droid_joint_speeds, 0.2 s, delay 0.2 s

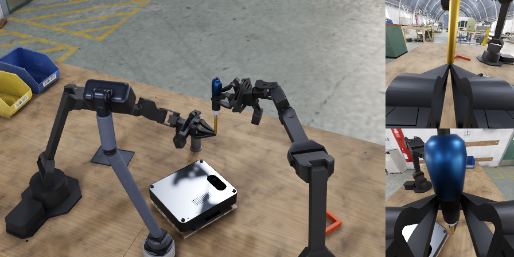R joints 35 18 68 66 63 105, 409 -18 349, -8 94 -33, 100 9 0, 29. L joints 39 26 96 108 52 55, 408 -8 188, 4 -99 -13, -100 -4 0, 1. Camera -810 -521 1282, 70 34 -63, 42 -91 -2

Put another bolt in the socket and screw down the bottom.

[-0.01, -0.03, 0.12, 0.07, -0.03, -0.12, 0.64, 0.01, -0.01, 0.00, -0.07, -0.03, 0.08, 1.00]
